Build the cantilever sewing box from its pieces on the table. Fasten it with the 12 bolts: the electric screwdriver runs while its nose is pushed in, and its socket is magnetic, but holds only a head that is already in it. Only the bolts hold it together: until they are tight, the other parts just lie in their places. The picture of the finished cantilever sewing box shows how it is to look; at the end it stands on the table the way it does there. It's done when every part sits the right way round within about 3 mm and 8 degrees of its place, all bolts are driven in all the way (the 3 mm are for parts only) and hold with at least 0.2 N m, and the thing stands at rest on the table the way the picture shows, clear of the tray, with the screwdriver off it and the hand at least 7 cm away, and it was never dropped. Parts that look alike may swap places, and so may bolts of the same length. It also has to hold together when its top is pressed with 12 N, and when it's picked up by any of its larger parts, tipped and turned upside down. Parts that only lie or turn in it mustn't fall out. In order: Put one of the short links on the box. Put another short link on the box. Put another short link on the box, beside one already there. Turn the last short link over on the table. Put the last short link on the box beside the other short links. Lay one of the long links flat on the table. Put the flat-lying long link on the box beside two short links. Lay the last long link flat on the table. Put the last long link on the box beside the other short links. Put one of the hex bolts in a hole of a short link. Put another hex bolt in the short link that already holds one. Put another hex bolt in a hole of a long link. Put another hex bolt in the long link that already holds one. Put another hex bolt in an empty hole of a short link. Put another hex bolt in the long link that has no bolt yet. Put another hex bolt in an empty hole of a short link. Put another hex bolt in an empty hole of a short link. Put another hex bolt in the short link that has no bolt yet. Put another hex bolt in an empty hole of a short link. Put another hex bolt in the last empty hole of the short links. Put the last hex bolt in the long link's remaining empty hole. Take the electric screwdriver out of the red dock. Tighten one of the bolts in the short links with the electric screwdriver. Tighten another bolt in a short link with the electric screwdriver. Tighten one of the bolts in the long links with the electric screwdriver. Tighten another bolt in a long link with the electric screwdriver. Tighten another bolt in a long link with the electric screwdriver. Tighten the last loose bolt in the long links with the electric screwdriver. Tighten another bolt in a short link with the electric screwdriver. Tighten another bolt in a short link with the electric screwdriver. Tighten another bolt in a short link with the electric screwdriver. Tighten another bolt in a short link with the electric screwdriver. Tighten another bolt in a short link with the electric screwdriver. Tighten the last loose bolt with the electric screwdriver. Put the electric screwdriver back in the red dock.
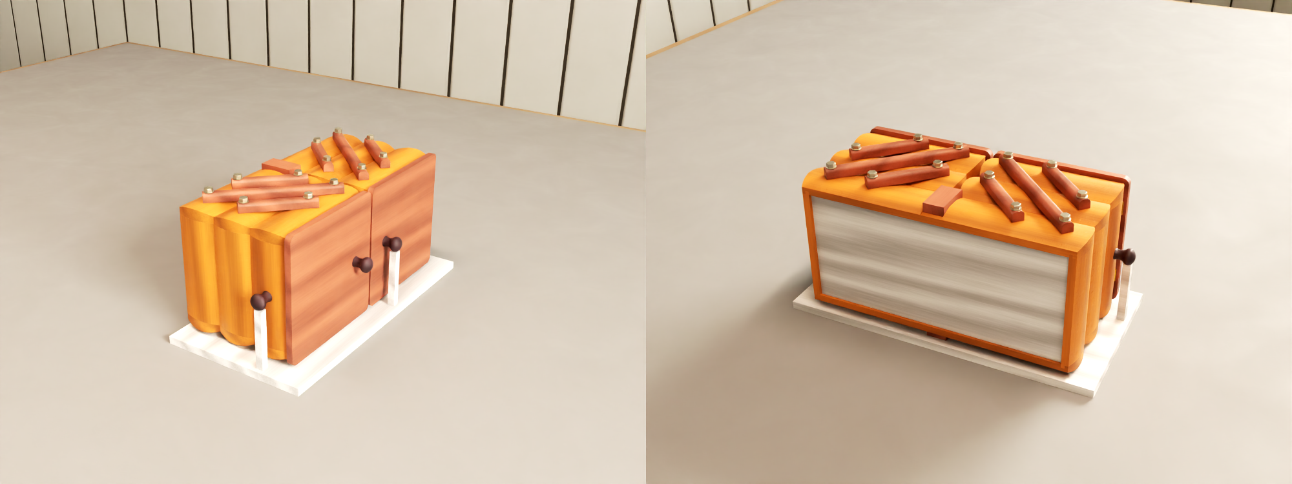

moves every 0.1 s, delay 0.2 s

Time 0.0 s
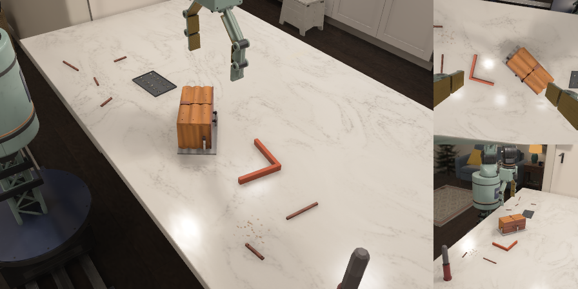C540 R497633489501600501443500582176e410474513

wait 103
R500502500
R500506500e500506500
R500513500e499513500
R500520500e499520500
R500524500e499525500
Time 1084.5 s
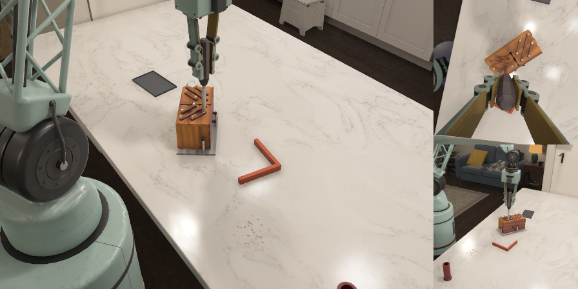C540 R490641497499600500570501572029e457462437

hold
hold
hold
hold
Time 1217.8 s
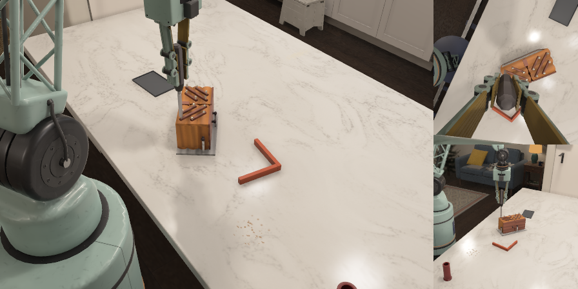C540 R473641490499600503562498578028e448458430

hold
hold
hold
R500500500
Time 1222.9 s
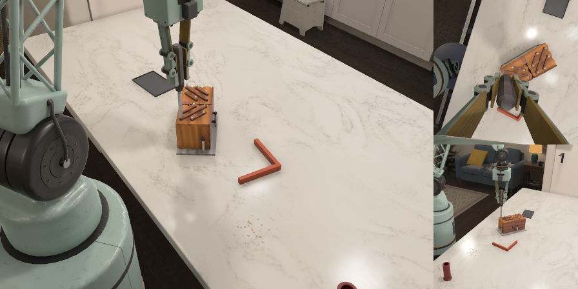C540 R473641490499600503565498576028e448458430

hold
hold
hold
hold
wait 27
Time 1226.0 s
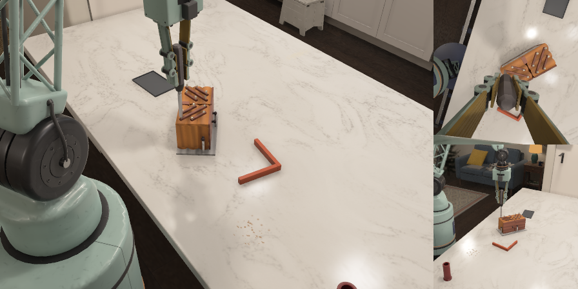C540 R473641490499600503565498576028e448458430

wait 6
R500501500
R500502500500500500500
hold
R500503500
R500503499
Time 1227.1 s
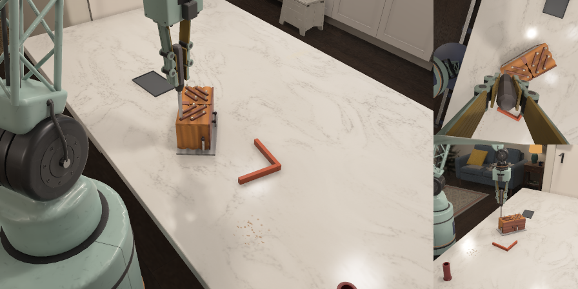C540 R473641490499600503565498576028e448458430

R500504499
hold
R500504500
hold
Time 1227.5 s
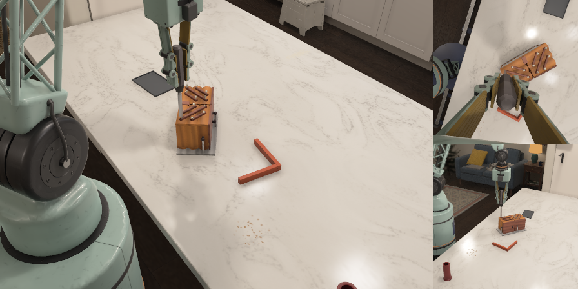C540 R473641490499600503565498576028e448458431

R499504500
hold
R499504500
hold
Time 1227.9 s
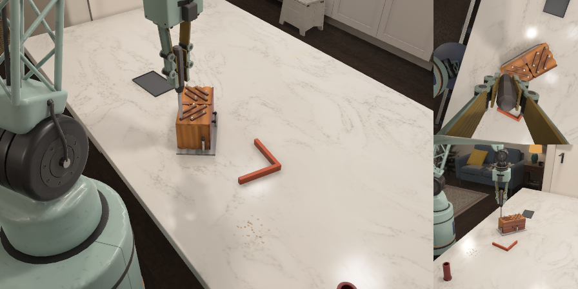C540 R473642489500600503565498576028e448458431

hold
R500503500
hold
hold
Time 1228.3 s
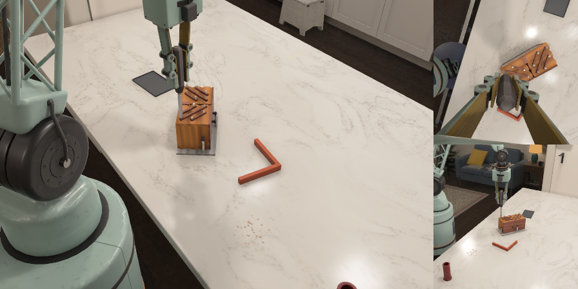C540 R473642489500600503565498576028e448458431

hold
hold
hold
hold
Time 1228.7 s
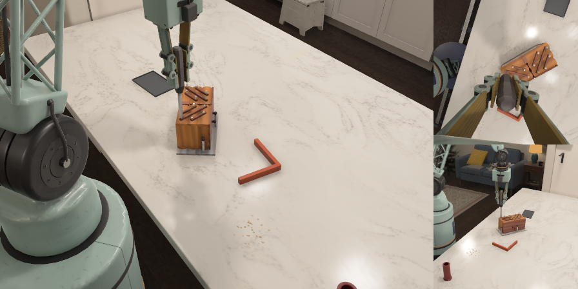C540 R473642489500600503565498576028e448458431

hold
hold
hold
hold
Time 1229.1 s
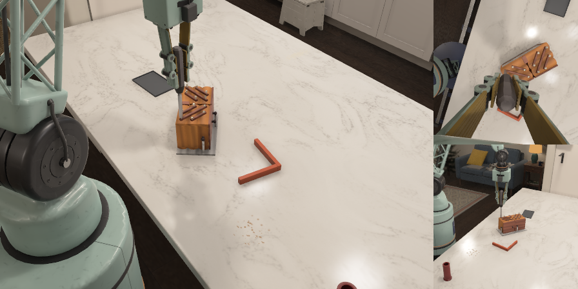C540 R473642489500600502565498576028e448458431

hold
hold
hold
hold
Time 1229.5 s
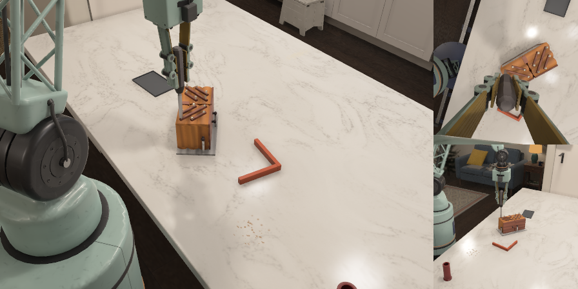C540 R473642489500600502565498576028e448458431

hold
hold
hold
hold
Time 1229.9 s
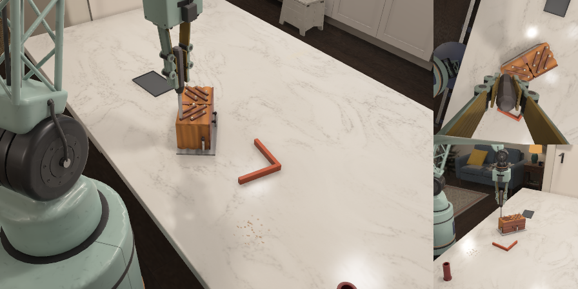C540 R473642489500600502565498576028e448458432

hold
hold
hold
hold
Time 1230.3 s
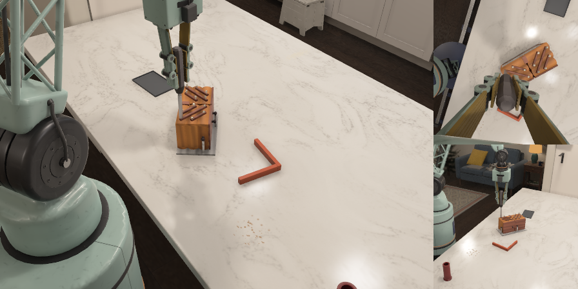C540 R473642489500600503565498576028e448458431

hold
hold
hold
hold
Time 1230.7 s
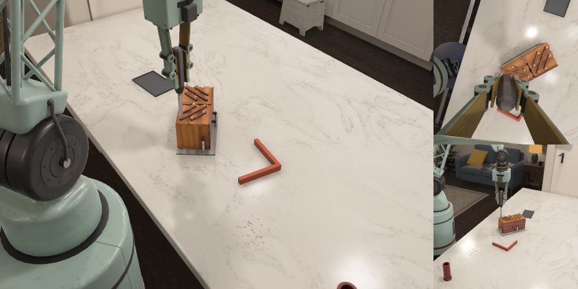C540 R473642489500600502565498576028e448458432

hold
hold
hold
hold
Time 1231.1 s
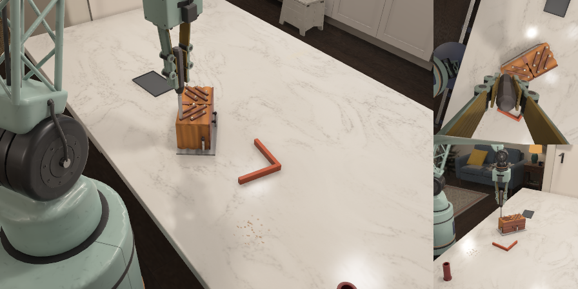C540 R473642489500600503565498576028e448458431

hold
hold
hold
hold
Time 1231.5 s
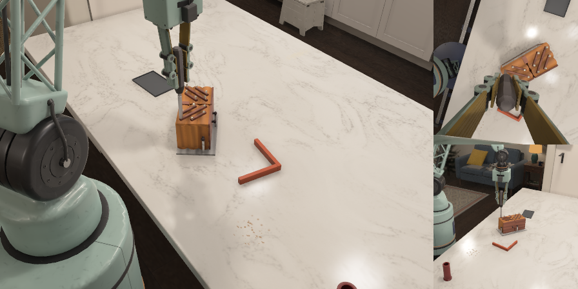C540 R473642489500600502565498576028e448458432

hold
hold
hold
hold
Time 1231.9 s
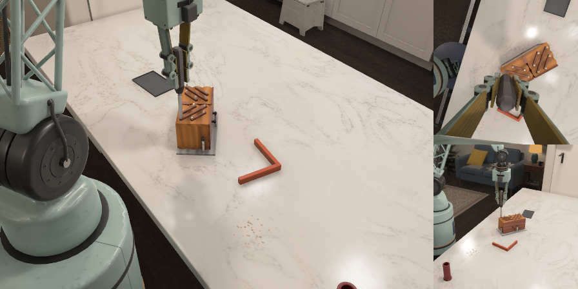C540 R473642489500600502565498576028e448458432

hold
hold
hold
hold
